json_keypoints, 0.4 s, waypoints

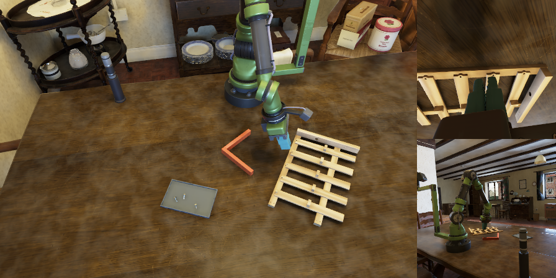R 335 50 824, 10 35 -93, -93 37 4, 6. Camera 884 -242 1508, -66 6 -74, 14 99 -4
{"arm": {"points": [322.5, 7.9, 935.8, 346.7, 45.0, 823.5, 322.4, 54.7, 824.5]}}

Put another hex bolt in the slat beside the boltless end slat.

{"arm": {"points": [311.5, 19.3, 909.5, 337.3, 63.7, 800.6, 319.0, 71.8, 801.4]}}
